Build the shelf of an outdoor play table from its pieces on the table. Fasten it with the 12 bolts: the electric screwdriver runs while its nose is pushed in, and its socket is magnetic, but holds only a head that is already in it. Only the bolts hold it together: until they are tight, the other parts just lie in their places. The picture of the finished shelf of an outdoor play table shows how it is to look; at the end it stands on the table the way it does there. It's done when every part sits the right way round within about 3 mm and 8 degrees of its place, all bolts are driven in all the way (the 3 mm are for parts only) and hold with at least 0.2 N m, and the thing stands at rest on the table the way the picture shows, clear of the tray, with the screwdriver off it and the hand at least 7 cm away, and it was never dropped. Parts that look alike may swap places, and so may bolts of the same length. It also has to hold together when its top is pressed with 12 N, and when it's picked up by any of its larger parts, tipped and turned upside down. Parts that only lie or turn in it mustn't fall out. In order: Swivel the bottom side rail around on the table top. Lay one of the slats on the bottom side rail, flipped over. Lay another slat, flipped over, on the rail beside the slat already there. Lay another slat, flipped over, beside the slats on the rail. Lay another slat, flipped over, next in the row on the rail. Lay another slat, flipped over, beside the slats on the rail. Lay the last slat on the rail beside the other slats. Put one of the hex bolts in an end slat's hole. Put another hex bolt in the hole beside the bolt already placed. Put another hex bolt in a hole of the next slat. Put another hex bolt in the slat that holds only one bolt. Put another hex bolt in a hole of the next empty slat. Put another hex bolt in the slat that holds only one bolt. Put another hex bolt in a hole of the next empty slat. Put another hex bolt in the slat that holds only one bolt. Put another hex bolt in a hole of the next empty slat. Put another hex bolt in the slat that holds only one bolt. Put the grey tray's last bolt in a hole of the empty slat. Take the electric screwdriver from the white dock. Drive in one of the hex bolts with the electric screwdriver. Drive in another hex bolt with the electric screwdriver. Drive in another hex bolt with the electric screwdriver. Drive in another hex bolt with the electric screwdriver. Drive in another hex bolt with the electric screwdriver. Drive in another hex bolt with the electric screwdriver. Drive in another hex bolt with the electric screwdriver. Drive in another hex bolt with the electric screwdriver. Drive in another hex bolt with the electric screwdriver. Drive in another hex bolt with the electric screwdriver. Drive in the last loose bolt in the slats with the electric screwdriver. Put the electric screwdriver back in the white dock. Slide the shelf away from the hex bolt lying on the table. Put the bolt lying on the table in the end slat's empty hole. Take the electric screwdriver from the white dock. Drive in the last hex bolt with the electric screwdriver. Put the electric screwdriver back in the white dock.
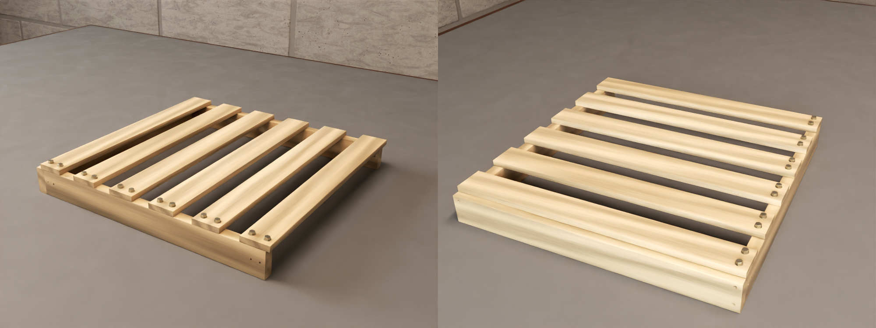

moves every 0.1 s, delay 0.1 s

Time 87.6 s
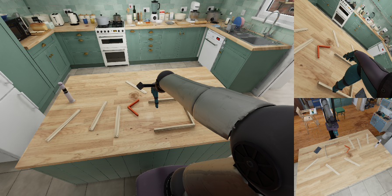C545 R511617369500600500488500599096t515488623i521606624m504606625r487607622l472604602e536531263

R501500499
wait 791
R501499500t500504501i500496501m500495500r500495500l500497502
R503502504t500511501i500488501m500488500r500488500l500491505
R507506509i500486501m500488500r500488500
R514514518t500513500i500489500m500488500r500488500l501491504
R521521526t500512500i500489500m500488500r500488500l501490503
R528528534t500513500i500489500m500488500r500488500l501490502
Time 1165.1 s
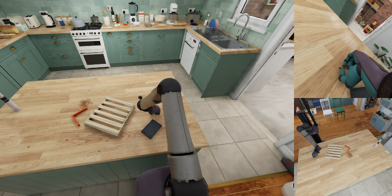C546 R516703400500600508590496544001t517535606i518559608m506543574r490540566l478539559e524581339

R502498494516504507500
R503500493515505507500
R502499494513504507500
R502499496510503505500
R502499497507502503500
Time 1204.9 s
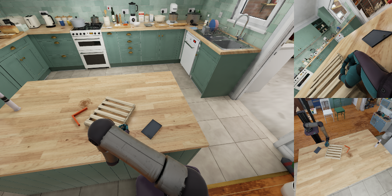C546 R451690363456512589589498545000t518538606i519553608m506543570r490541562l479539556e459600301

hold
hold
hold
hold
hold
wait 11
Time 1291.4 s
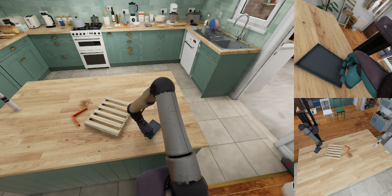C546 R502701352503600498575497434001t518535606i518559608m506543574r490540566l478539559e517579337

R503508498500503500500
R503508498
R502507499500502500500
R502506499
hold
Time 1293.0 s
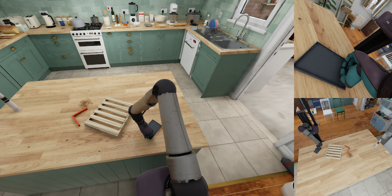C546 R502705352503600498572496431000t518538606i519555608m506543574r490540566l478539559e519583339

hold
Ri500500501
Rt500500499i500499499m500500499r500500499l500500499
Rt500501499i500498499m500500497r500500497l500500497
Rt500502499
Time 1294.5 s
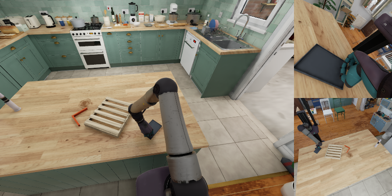C546 R503702352503600498572496431000t518539606i519552608m507543567r490541560l478540554e520580338

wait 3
R501499500500499501500
R501497502500498501500
R503495508500494500500
R505492517500487500500
R508492528501479500500i501497499
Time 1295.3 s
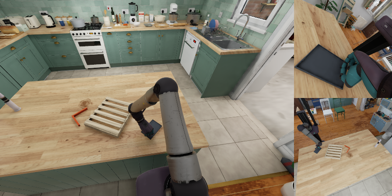C546 R503700355503600498577497436000t518539606i519552608m506543567r490541560l478540554e520580338

R511494538501471500500
R513496546501466500500
R515499550500462500500
R516500553500461500500t501502499i500498498
R516502553500461499500
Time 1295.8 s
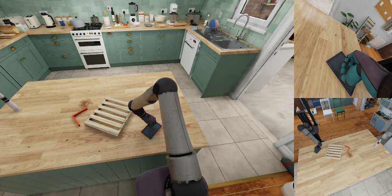C546 R509699375503600499598497482000t518539606i520552608m506543567r490541560l478540554e520580338

R515503551501462500500e503502501
R514504548501464500500
R514505542501467500500
R511507534501473500500
R509508525501479500500
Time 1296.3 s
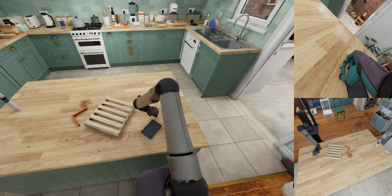C546 R514700394503600500595497531000t518539606i519552608m506543567r490541560l478540554e522581339

R506509517501486500500
R504509510501492500500
R502508504
R501506501
hold
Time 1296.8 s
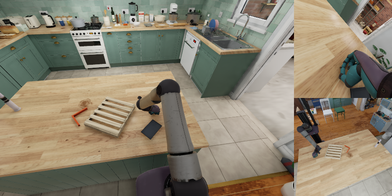C546 R516705400504600502588496546000t518539606i519552608m506543567r490541560l478540554e523584340

R501502499
hold
R501501499500500501500t500501500i500499499
Rt500501500i500499500
Rt500498500i500502500
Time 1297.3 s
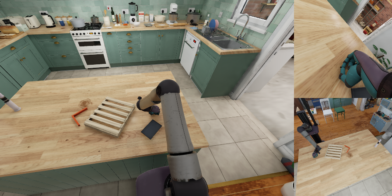C546 R516705400503600502589496546000t518539606i519552608m506543567r490541560l478540554e523584341

Rt500496500i500504500
Rt500495500i500504500
Rt500498500i499505500m500500502r500500502l500500502
Rm500500505r500499504l500499503
Rm500500506r500499505l501498503
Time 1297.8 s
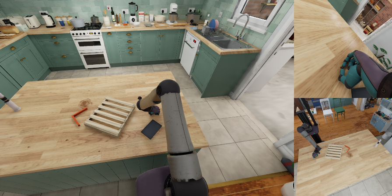C546 R516705400503600502589497546001t518535606i518558608m506543569r490541562l478540556e523584341

R501498499m500500502r500499503l501499503
R501497499m500500502r500500502l500500502
R501495499501500500500m500500502
R501494498503501501500l500500501
R502494497506502503500
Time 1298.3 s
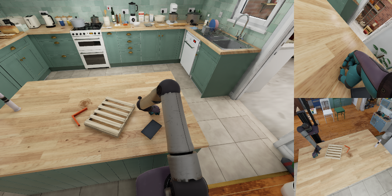C546 R516704400503600503589496546001t518535606i518559608m507543574r490540566l479539559e523583340

R502495496510503505500
R503496495513504506500
R502498494515504507500
R503498494516505507500
R502499494515504507500
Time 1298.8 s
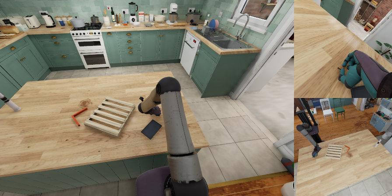C546 R516703399495598520591496541001t518535606i518559608m507543574r490540566l479539560e522579338

R502499495513504506500
R502499496510503505500
R501499497507502503500
hold
hold
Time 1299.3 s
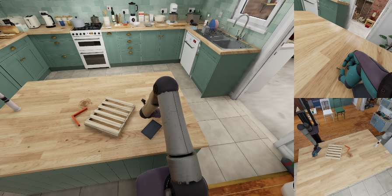C546 R516702398490593536593497536001t518535606i518559608m507543574r490540566l479539560e519577336

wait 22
R501500500
R500500502
R499500504
R497500507
R496501509500501501500
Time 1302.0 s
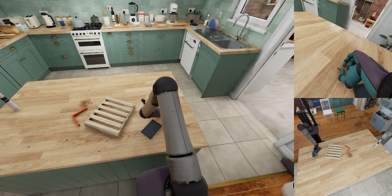C546 R516703400490593536593496536001t518535606i518559608m507543574r490540566l479539560e519578337

R496502509
R497503508
R498504505
R499504502
R500504500
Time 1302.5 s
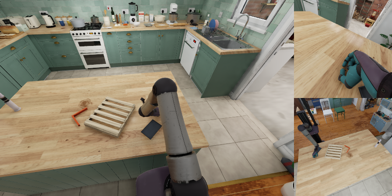C546 R514704403489593536594497535001t518535606i518559608m507543574r490540566l479539560e519580338

hold
hold
R501500499
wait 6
R501500500
hold
hold
Rt499499501
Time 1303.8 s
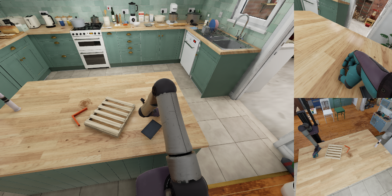C546 R514705403489593536594497535001t518535606i518559608m507543574r490540566l479539560e519582338

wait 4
Rt500504500i501495500
hold
hold
Rt500499500i500498500
Ri500499499m500500499l500500499
Rm500500498r500500498l500500498
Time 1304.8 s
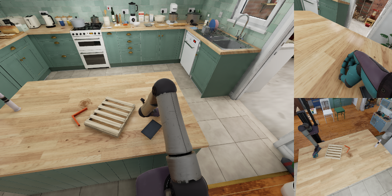C546 R514705403489593536594497535000t518537606i519555608m507543574r490540566l479539560e519582339

Rt500501499i500498499m500500497
Rr500500497l500501498
Rm500500498
Rr500501499
hold
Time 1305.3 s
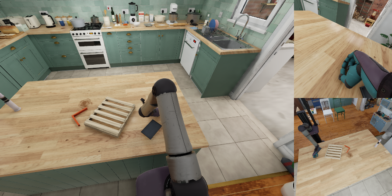C546 R514705403489593536594497535000t518537605i519554607m507543571r490540563l479540557e519582338

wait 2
Rm500500499r500500499l500500499
R501498499
R501496499
R500494499
R500492499
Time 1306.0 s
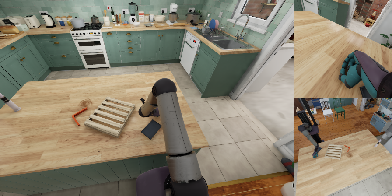C546 R514705403489593536594497535000t518537605i519554607m507543570r490541562l479540556e519581338

R500490499
R501491499
hold
hold
hold
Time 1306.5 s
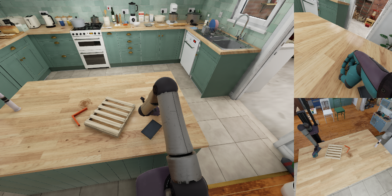C546 R514702403489593536594497535000t518537605i519554607m507543569r490541562l479540556e519579337

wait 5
Rt499501500
hold
hold
R501498499t500501500
R500498498
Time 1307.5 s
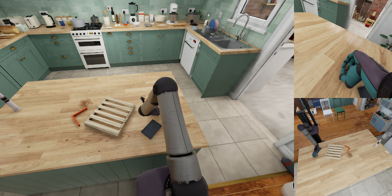C546 R514702403489593536594497535000t517538605i519554607m507543569r490541562l479540556e519579337

R497497496
R490495490501500500500i500498499
R482493483503499501500
R473491474505498502500
R466490466507498503500
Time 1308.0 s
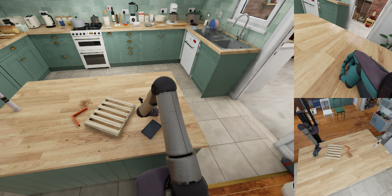C546 R508700398488591539593497536000t517538606i519553608m507543569r490541562l479540556e516576335

R461490461510498504500
R458490458513498505500
R458491458515497506500
R458491458517497507500
R458492458518497508500t501501500
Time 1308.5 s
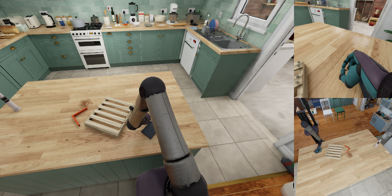C546 R490695381480581555592497539000t517538606i519553608m507543569r490541562l479540556e503573328

R458493457520497509500
R458494458522497510500
R458495459523497511500
R456496462524497512500
R455496467525497513500
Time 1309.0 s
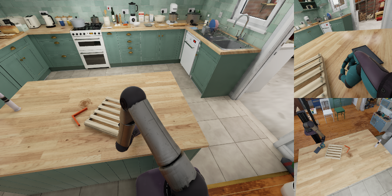C546 R470692364467555577591497542000t518538606i519553607m507543569r490541562l479540556e483582322

R456497473524497512500
R459498479523498511500
R465499485519498510500
R472500490516498508500
R480501493512499506500
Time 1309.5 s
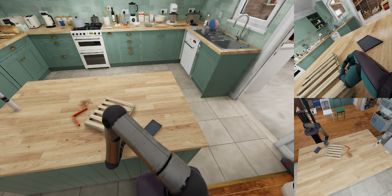C546 R452690356458522588590498544000t518538606i519553607m507543569r490541562l479540556e467598314

R485502495509499504500
R491502497505499503500
R495501498503499502500
hold
hold
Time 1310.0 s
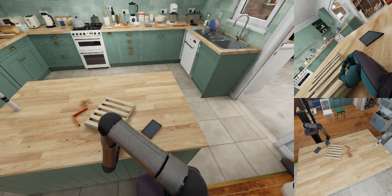C546 R448690354456513589589498545000t518538606i519553607m507543569r490541562l479540556e464603311

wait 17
R500499500
R499499501
R499499502
R499500502
R499500502
R499501501
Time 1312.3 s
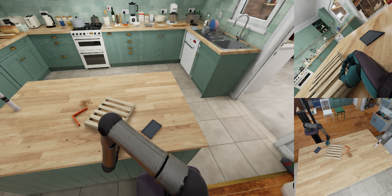C546 R447690355456512589589498545000t518538606i519553607m507543569r490541562l479540556e464604311

hold
hold
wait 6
R502500500
R502501500
R502502500
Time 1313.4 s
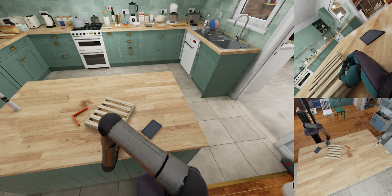C546 R446691356456512589589498545000t518538606i519553607m507543569r490541562l479540556e464604311

hold
R501501499
R502500498
R502500497
R502500497
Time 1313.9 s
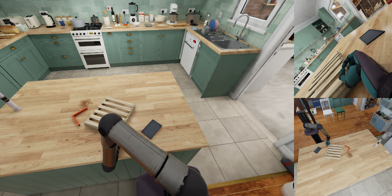C546 R447692356456512589589498545000t518538606i519553607m507543569r490541562l479540556e464605311

Ri500499500
R502500498i500499500
hold
R501499500
R500499500t499501500
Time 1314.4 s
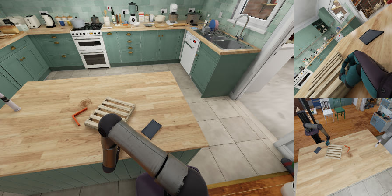C546 R447692355456512589589498545000t518538606i519552607m507543569r490541562l479540556e464605311

hold
Rt500501500i500499500
hold
hold
Ri500501500m500500501r500500501l500500501
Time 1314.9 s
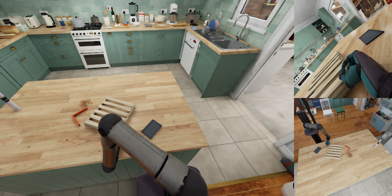C546 R447692355456512589589498545000t518539606i519552607m507543569r490541562l479540556e464605311

Rt500498500i500504500m500500503r500499503l500499502
Rt500497500i499507500m499500504r500499504l500499503
Rt500496500m499500504l500499503
hold
hold
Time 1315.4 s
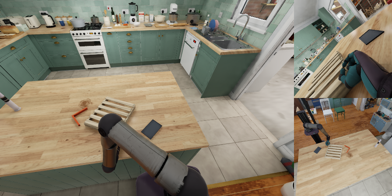C546 R447692355456512589589498545000t518535606i518558607m506543574r490540565l479539559e464605311

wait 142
R501496499
R501493500
R501486500
R501480502
R499469506
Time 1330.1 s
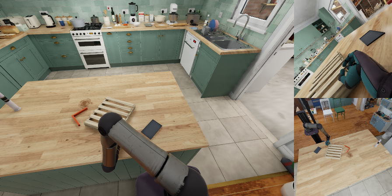C546 R447689355456512589589498545001t518535606i518559608m506543574r490540566l479539560e464603311

R499461511
R497451517
R497446520
R496442523
R496442524
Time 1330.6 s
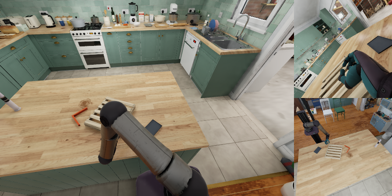C546 R445667363456513589589498545001t518535606i518559608m506543574r490540566l479539560e473583311

R495444524499499499500
R496448524497497497500
R497457523493492492500
R499467522489488487500
R500479522484484482500
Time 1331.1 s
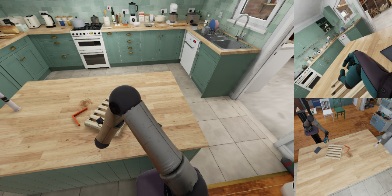C546 R443647374450523584585494552001t518535606i518559608m506543574r490540566l479539560e487563308

R499486522480481479500
R498490522478479477500
R498491522478478477500
R498492521478478477500
R497493521479479478500
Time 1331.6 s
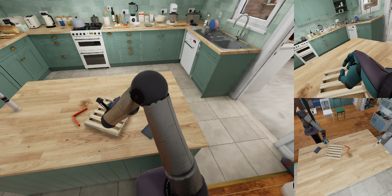C546 R442644382444560557565490575001t518535606i518559608m506543574r490540566l479539560e502551305

R496493519481480479500
R495493519483481480500
R495493518485481478500e516507519
R495494519488480475500
R494495519491479472500
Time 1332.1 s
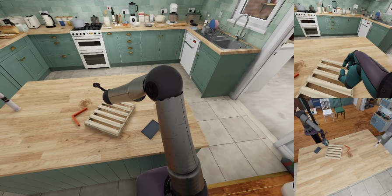C546 R440642391460590519535496594001t518535606i518559608m506543574r490540566l479539560e512550309

R493495519494478469500
R493496518497478468500
R493496518498477467500
R493496518499477467500
R492497518499478467500
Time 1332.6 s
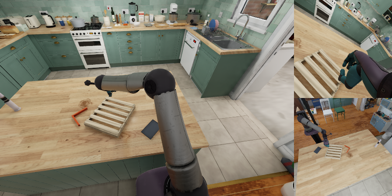C546 R438641399503600506499494600001t518535606i518559608m506543574r490540566l479539560e508561320

R492498518499478468500
R493498518500478468500
R494498517503479469500
R494498516508479470500
R494499514513479471500
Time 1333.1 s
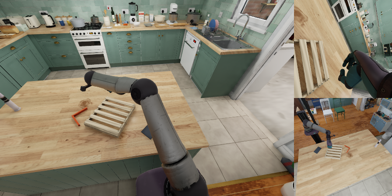C546 R436640407543589514468501595001t518535606i518559608m506543574r490540566l479539560e498572324

R495499514517478473500
R495499514519478474500
R496500514520478475500
R496501514520478475500
R497501514520478475500
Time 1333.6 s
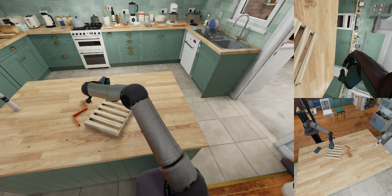C546 R434639416564553556436498576001t518535606i518559608m506543574r490540566l479539560e488575321

R498501514519479475500
R499501514518480477500
R499501512516482480500
R500501509512487485500
R501500505508492490500
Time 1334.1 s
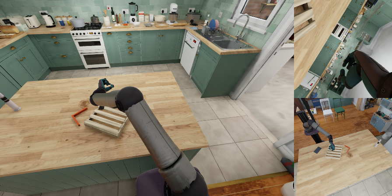C546 R433638423557516581418505557001t518535606i518559608m506543574r490540566l479539560e485576319

hold
hold
R501499500500499500500
hold
hold
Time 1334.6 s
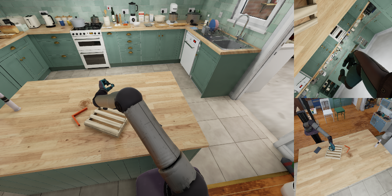C546 R433638424553509584415508553001t518535606i518559608m506543574r490540566l479539560e484577319

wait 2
Rt500498503i499504505m500500502r500500501
Rt500489511i497516514m500503516r500499510l501499503
Rt500474518i499531517m498521539r499504532l501498521
Rt500462514i501537511m498545546r497535552l498519544
Rt500467506i502529502m498553532r495561544l493554542
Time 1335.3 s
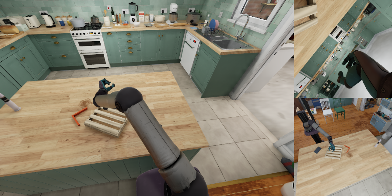C546 R433638424553509584415508552037t518516622i516583625m505553605r491540589l480536574e485577319

Rt497479499i505513499m500542511r498559521l490564520
Ri504505499m500523501r502535502l495542499
Rr501514498l499518494
Rr501505499l501507496
Rt500499500
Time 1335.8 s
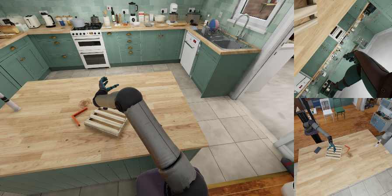C546 R433638424553509584415508552096t515489623i521604625m504605626r487605622l471600604e485577319

B500503500
B500508500
B500513500
B500517500
B500522500
